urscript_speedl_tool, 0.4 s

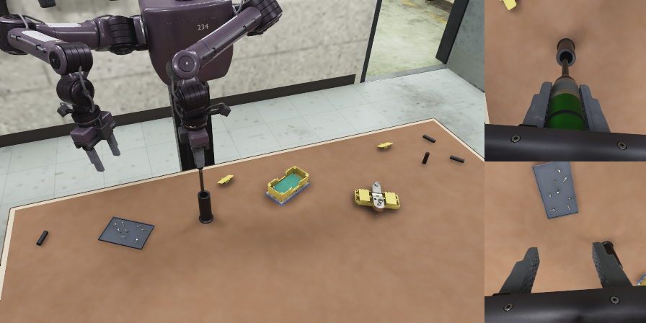R -372 683 811, 16 99 -6, 38 0 92, 60. L -130 721 853, 0 100 1, 31 1 -95, 29. Base. Camera 1736, -1 65 76, 100 1 0

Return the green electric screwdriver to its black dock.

speedl(in_tool([0.000, 0.000, 0.000, 0.00, 0.00, 0.00]), a=5) # right
rq_move(116) # right
speedl(in_tool([-0.003, 0.003, 0.111, -0.02, 0.00, 0.02]), a=5) # left
rq_move(255) # left
set_base([0.000, 0.000, 0.000])
